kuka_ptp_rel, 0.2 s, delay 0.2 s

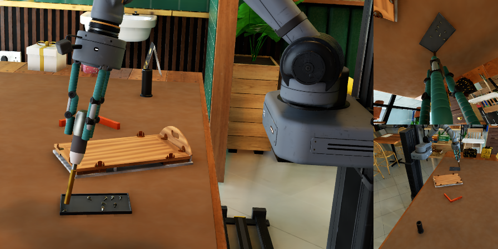R joints -74 93 37 88 2 60 44, 542 75 168, 17 20 -97, -99 1 -17, 37. Torso joints 730. Base. Camera 337 1227 528, -1 -96 -28, -100 -1 6

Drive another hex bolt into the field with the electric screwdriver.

PTP_REL {A1 -0.13, A2 7.81, A3 2.57, A4 2.70, A5 9.09, A6 1.69, A7 -15.96}
GRIP(19.7)
